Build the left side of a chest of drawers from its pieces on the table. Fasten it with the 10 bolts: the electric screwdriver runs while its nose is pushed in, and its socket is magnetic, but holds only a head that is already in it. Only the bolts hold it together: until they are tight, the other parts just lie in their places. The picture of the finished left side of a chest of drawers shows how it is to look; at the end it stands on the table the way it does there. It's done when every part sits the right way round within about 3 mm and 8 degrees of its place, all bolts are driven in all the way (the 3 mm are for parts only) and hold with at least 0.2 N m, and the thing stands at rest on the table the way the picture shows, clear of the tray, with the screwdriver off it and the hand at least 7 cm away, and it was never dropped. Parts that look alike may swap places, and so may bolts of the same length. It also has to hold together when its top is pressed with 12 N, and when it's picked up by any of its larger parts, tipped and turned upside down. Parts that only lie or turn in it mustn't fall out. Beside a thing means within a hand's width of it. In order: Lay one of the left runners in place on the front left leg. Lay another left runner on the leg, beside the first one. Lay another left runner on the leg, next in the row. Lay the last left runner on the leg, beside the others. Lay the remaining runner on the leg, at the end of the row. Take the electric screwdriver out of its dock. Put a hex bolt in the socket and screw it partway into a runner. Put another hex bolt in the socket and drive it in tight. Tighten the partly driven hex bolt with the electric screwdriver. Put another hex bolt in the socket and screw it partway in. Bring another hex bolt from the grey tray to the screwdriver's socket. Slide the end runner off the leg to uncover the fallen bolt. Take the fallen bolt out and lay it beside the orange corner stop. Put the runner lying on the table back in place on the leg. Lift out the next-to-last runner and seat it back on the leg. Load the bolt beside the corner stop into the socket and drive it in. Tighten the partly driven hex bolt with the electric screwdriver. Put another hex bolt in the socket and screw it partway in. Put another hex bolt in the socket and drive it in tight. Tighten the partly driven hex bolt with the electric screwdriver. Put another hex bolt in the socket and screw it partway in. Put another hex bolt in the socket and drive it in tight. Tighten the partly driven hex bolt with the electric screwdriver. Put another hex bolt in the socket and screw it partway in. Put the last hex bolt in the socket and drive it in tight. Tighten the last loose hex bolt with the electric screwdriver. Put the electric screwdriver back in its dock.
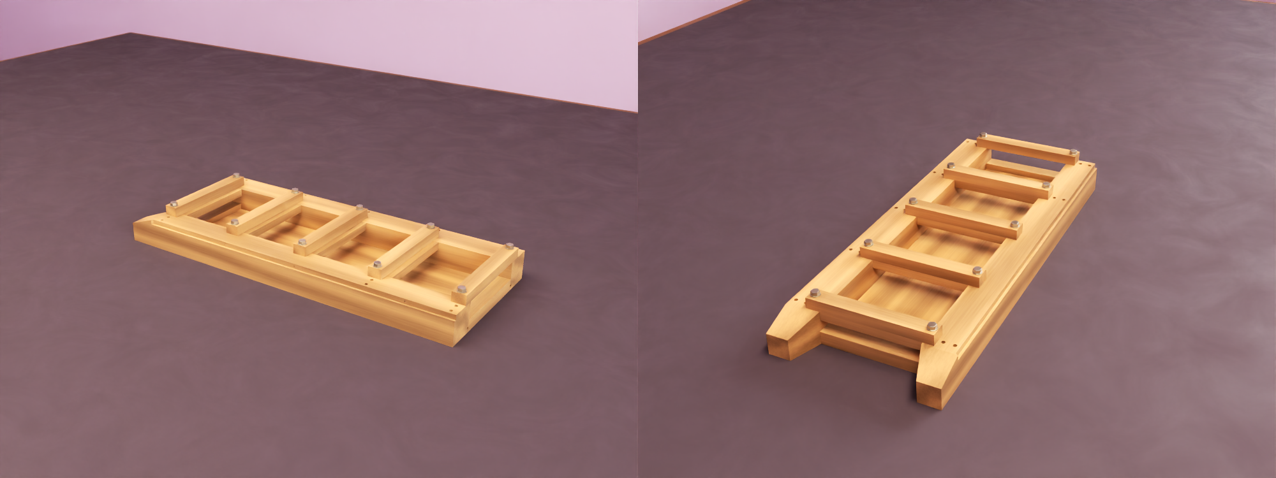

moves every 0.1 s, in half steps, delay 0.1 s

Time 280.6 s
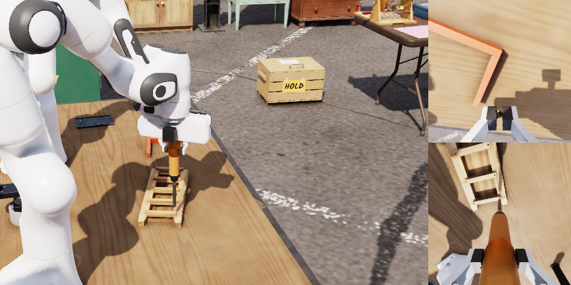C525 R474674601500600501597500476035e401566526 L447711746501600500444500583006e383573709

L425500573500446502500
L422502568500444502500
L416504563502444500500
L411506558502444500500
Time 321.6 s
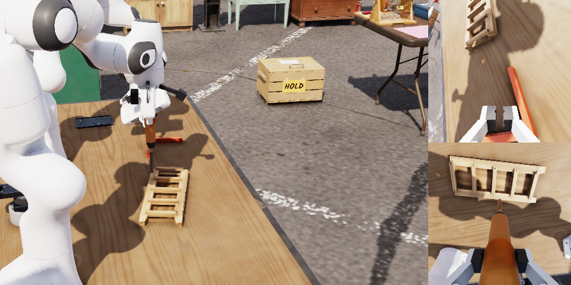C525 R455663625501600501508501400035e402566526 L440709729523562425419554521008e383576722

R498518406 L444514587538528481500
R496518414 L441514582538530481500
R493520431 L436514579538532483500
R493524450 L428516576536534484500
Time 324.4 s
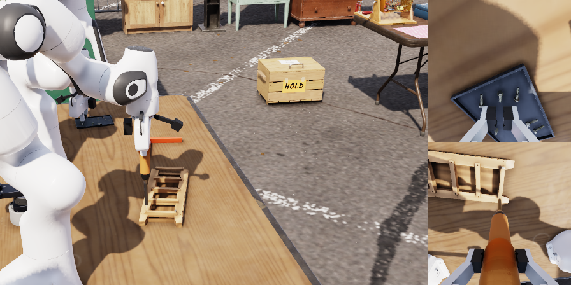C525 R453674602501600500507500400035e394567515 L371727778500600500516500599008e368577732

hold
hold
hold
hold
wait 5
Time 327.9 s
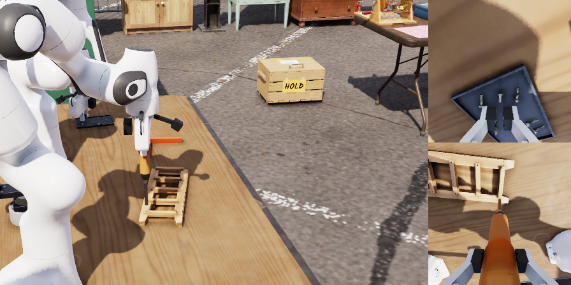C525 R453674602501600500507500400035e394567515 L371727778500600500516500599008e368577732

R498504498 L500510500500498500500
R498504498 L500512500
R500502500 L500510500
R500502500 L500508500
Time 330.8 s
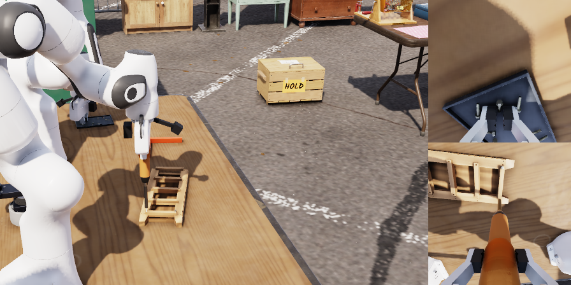C525 R453676602501600500507500400035e393567517 L371730778500600500515500599007e365579737

hold
R500502500 L500498500
R500504500
R500504500 L500498500
R500504502
R500508500
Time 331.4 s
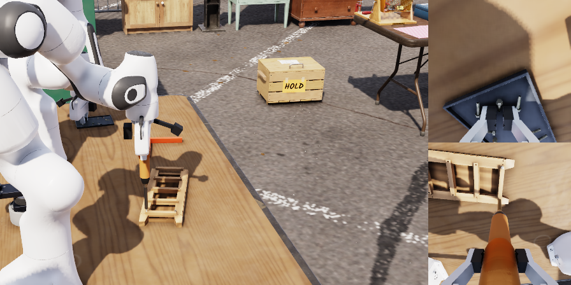C525 R453677602501600500507500400035e394567518 L371730778500600500515500599008e365579737

R500510500
R500510500 L500502500
R500514500
hold
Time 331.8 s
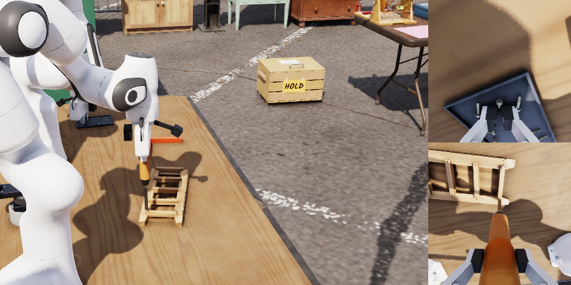C525 R453678602501600500507500400035e394567519 L371730778500600500515500599008e365579737

hold
R498510498
hold
hold
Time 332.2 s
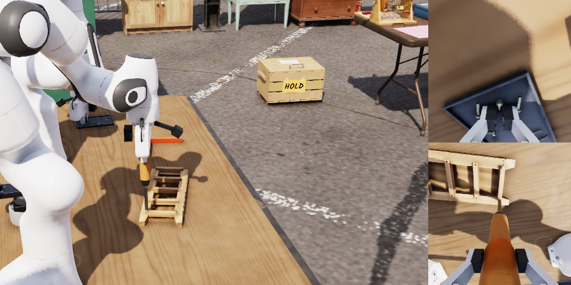C525 R453679602501600500507500400035e394567519 L371730778500600500515500599008e365579737

hold
hold
hold
hold
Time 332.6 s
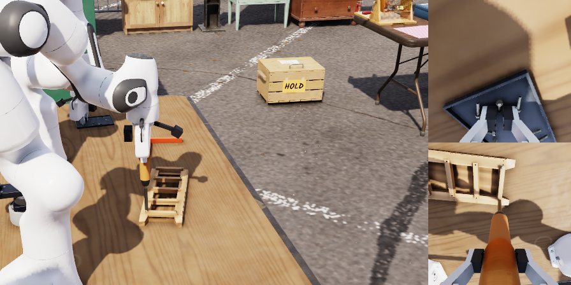C525 R453679602501600500507500400035e395567519 L371730778500600500515500599008e365579737

hold
R500510500
hold
hold
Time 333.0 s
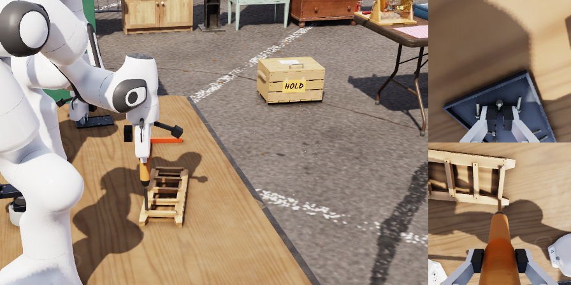C525 R453679602501600500507500400035e395567519 L371730778500600500515500599008e365579737

R498510498
hold
hold
hold
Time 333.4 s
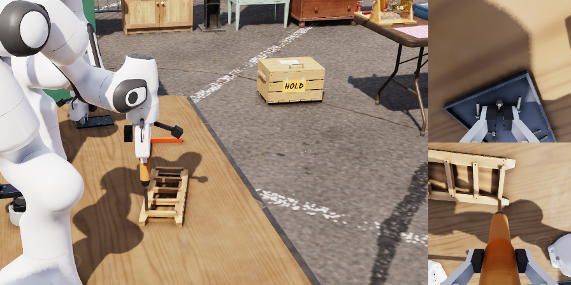C525 R453679602501600500507500400035e395567519 L371730778500600500515500599008e365579737

hold
Re492502511 Le477500504
hold
hold
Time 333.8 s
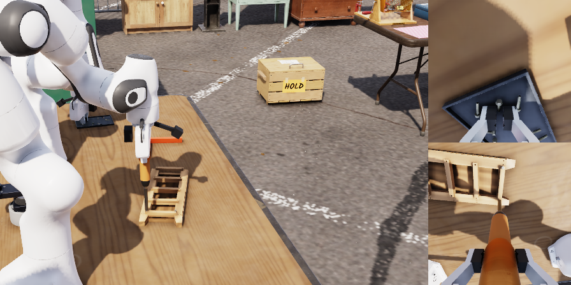C525 R453679602501600500508500400035e393567520 L371730778500600499515501599008e362579737

L500500500
L498500500
hold
hold
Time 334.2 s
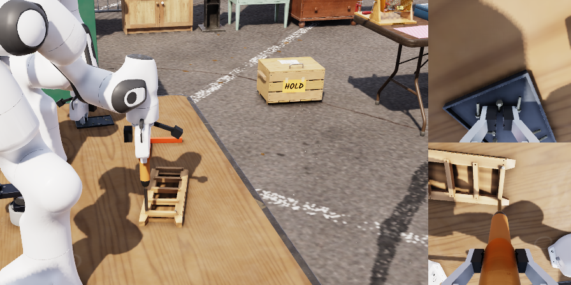C525 R453679602501600500508500400035e393567520 L371730778500600500515500599008e362579738

hold
hold
hold
L500500500500500500493
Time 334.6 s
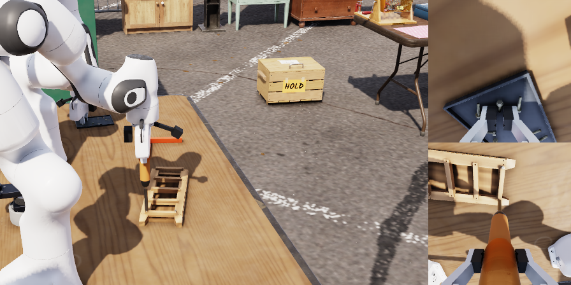C525 R453679602501600500508500400035e393567520 L371730778500600500515500599008e362579738

hold
R500510498
hold
hold
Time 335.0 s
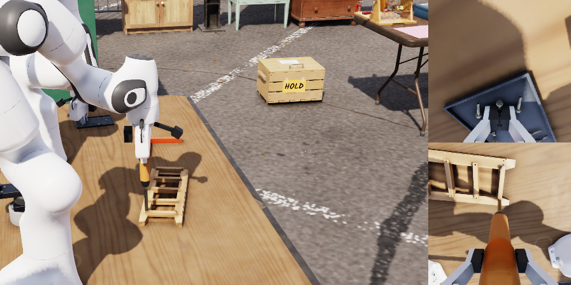C525 R453679602501600500508500400035e394567520 L371730778500600500515500599002e362579738

hold
L500498500
R498510500 L500494500
L500488500
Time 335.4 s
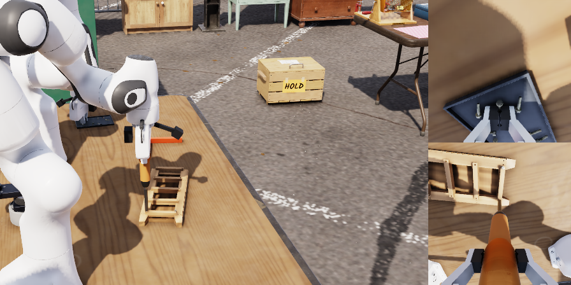C525 R453680602501600500507500400035e394567520 L371730778500600500515500599002e362579737

L500480500
L500472500
L500480500
L500492500
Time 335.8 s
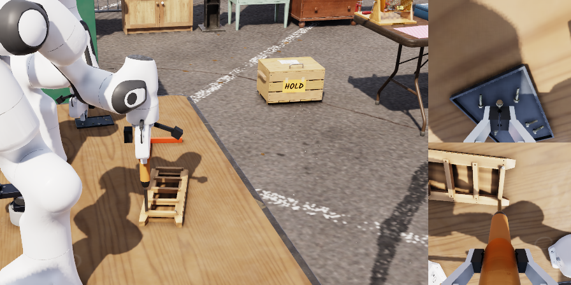C525 R453680602501600500507500400035e394567520 L371725778500600500515500599002e360575731

hold
hold
hold
hold
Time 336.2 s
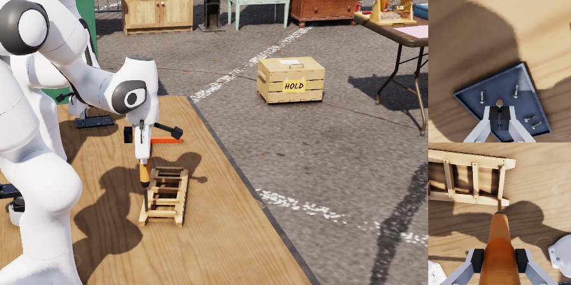C525 R453680602501600500507500400035e394567520 L371725778500600500515500599002e360575731

R500510498
hold
hold
hold
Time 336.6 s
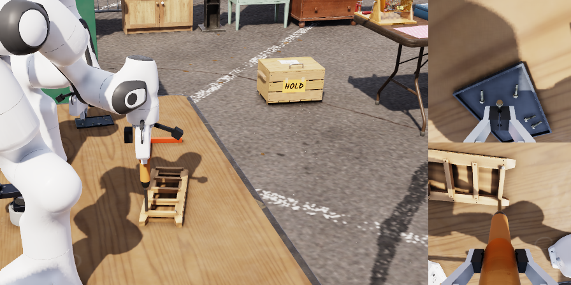C525 R453680602501600500508500400035e394567521 L371725778500600500515500599002e360575731

hold
hold
hold
hold
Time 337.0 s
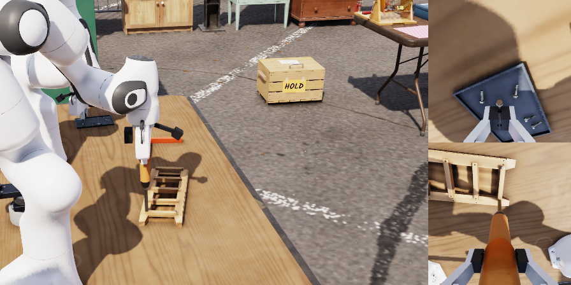C525 R453680602501600500508500400035e394567521 L371725778500600500515500599002e360575731

hold
hold
hold
hold
Re495500507 Le487500504
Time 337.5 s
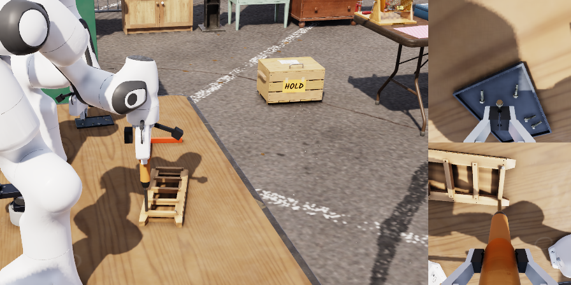C525 R453680602501600500508500400035e394567521 L371725778500600500515500599002e360575731

hold
hold
hold
hold
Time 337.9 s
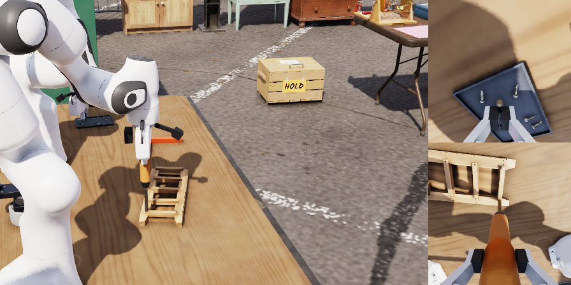C525 R453680602501600500507500400035e393567521 L371725778500600500515500599002e359575732

hold
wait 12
R508500500501500504500
R523492498500500512500
R543496498501500525500
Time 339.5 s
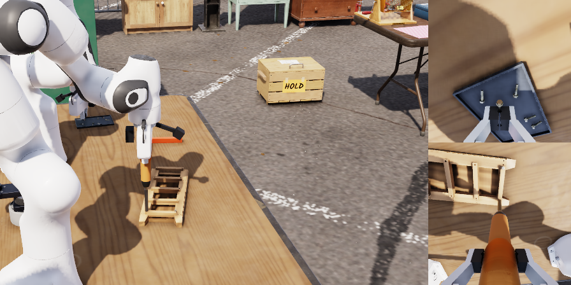C525 R455679602496600500508500400035e395567522 L371725778500600500515500599002e359575732

R558504497502500533500
R564506498501502537500
R561510500501502535500
R557516499502502533500
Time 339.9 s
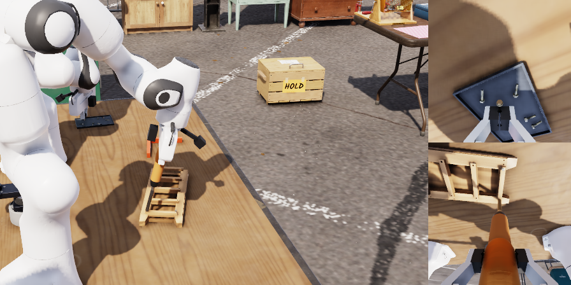C525 R468680602468595499508502400035e412567531 L371725778500600500515500599002e359575732

R551518498502502531500
R533510498502502519500
R510498500
R500488502
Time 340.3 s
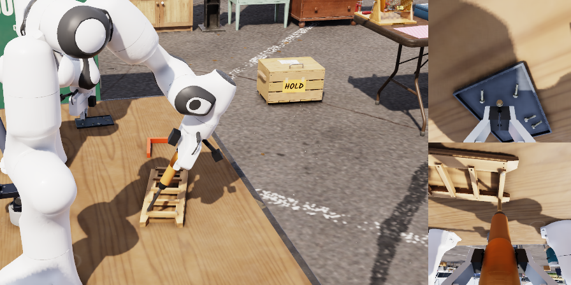C525 R475683602454589501506504400035e423570536 L371725778500600500515500599002e359575732

R502484500500500498500
R504480501500500492500
R504474501499500484500
R500470502499500471500
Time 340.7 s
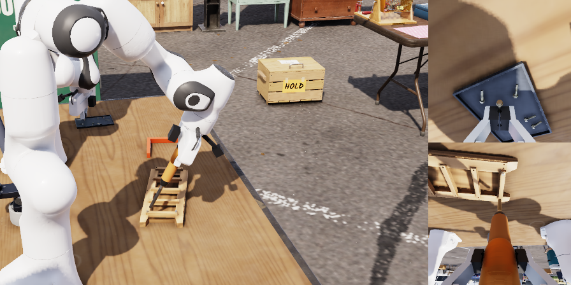C525 R475679602460592501507504400035e419568534 L371725778500600499515500599002e359576732

R500468500501500462500
R498476502500500457500
R494488499500500459500
R494498499498498467500
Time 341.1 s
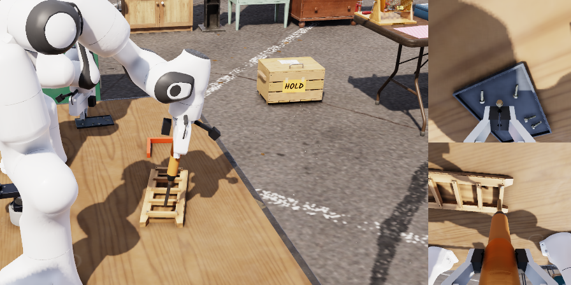C525 R475674602488599501507502400035e406566527 L371725778500600499515501599002e359576732

R496502499499498475500
R498504500498500487500
R498504498501500494500
hold
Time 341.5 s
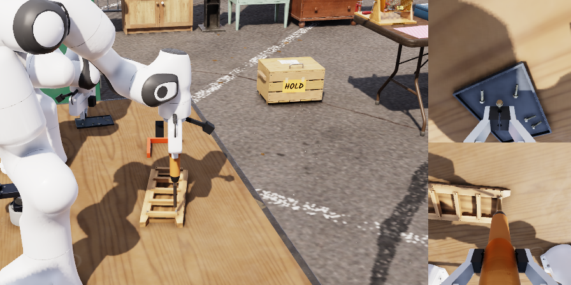C525 R474675602500600500508500400035e403566526 L371725778500600500515500599002e359575732

R500500500
hold
hold
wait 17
R502502498 L502498498498498500500
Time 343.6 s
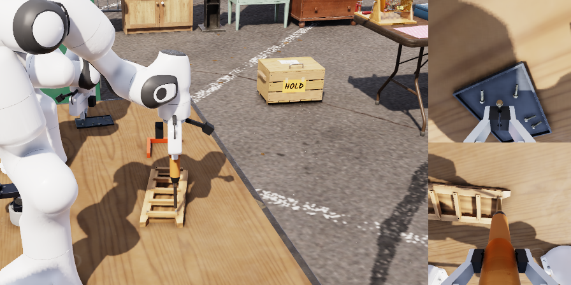C525 R474675602501600501508501400035e403566526 L371725778500600500515500599002e359575732

R502506498 L505492497
R503508496 L516486489494492499500
R500508498 L531482477488484500500
R500510498 L552480461479476502500
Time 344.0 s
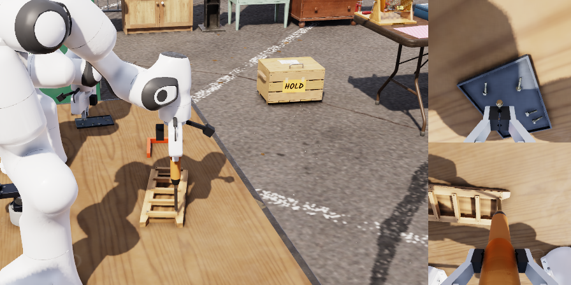C525 R475677601501600501508501400035e404566527 L375723775501600495508505600002e359574728

R500510500 L569478450473470503500
R500510500 L576480441470466506500
R500512500 L580484436468464508500
R500510500 L581484430466462510500
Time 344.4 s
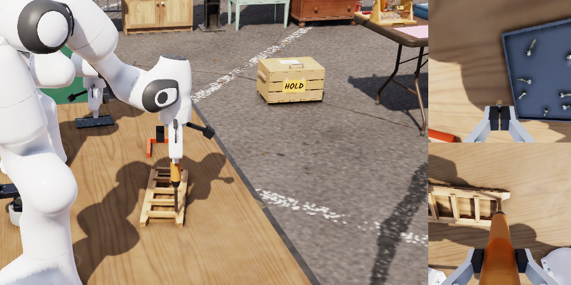C525 R475679601500600500508500400035e405566527 L390719763501597474482525595002e364571721

L578480425463460513500
R498506500 L576478423462462515500
R496508499 L575480419462462517500
L573482418461464521500
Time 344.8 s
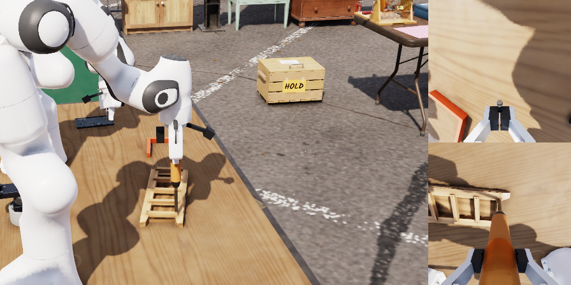C525 R475679601501600500508500400035e405566527 L406715746501587450452545576002e368571719

R500506498 L572480420461464523500
R500508498 L569478420463466525500
R500510500 L569478418462470527500
L569480418462472529500
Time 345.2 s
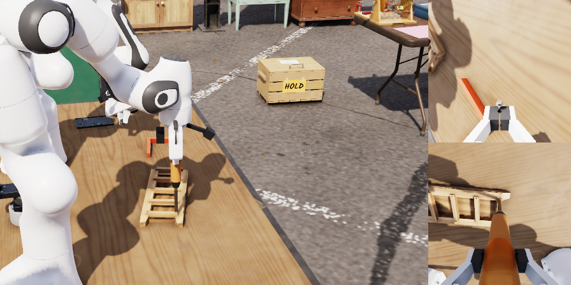C525 R475679601500600500508500400035e405566528 L422710729502570429427549547002e373573722

R500508500 L569482418464474530500
L567484415466476530500
L561484414466478530500e526524534
L558484411468482530500
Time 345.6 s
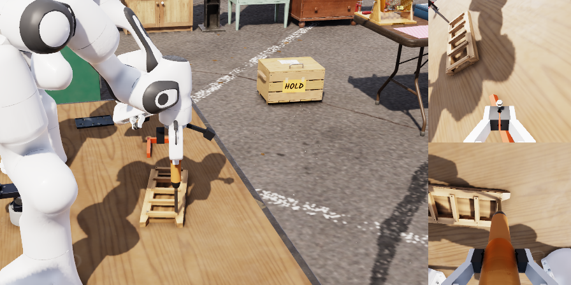C525 R475679601500600500508500400035e406566528 L436706711502551414410539521002e379578728

L554482409468484530500
L551484406470486531500
R500508500 L547486405472486531500
L543488404472490529500
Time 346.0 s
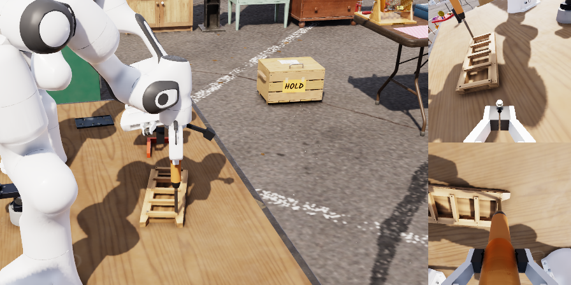C525 R475679601500600500508500400035e406566528 L447703691502531405402519504002e387583732

L539490406474492528500e536534523
R498508500 L532492419479494522500
R498510498 L521496433484494517500
L513498454490496510500
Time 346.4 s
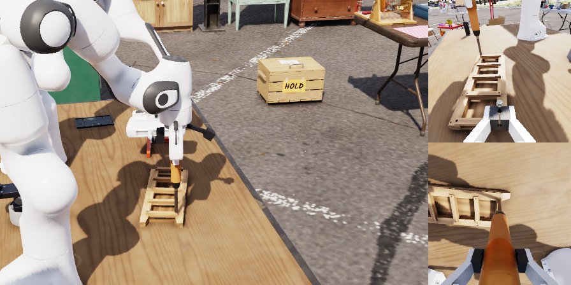C525 R475680601500600500508500400035e406566528 L454701673502516401400502498002e394589735

R500508500 L505500473
L502500488
hold
R498508498
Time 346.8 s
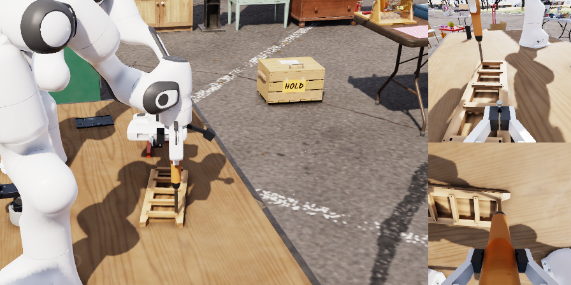C525 R475680601500600500508500400035e406566528 L455701669503514401400500497002e395590735

hold
hold
hold
hold
